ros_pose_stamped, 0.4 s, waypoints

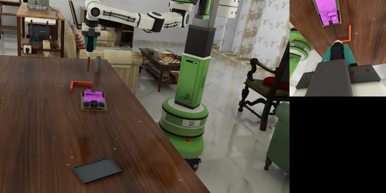R 913 -206 287, -14 -15 -98, 73 -68 0, 34. Base. Camera 2028 875 629, -79 -49 -36, -56 82 13
pose: {position: {x: 0.9125, y: -0.2058, z: 0.2867}, orientation: {x: 0.913, y: 0.396, z: -0.093, w: 0.042}}
gripper: {position: 0.0343}
base: {forward: 0.0000, left: 0.0000, turn_left: 0.000}

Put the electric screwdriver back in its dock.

pose: {position: {x: 0.9126, y: -0.2048, z: 0.2880}, orientation: {x: 0.912, y: 0.396, z: -0.094, w: 0.043}}
gripper: {position: 0.0000}
base: {forward: -0.0078, left: -0.0097, turn_left: 0.000}
